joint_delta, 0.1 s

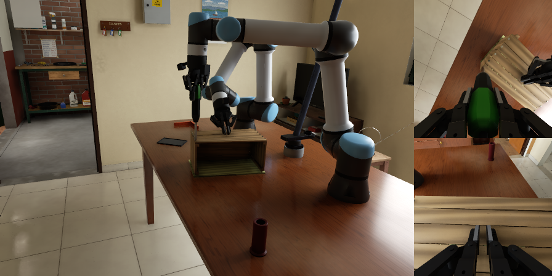R joints 21 7 134 173 49 133, 404 23 182, 13 76 -64, 98 -17 0, 10. L joints 21 14 74 90 89 -39, 567 70 355, 2 -3 -100, -87 -49 0, 33. Camera 963 1176 561, -36 -88 -31, -93 37 2

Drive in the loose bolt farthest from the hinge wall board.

R501503500500504500500 L500499508508499499492
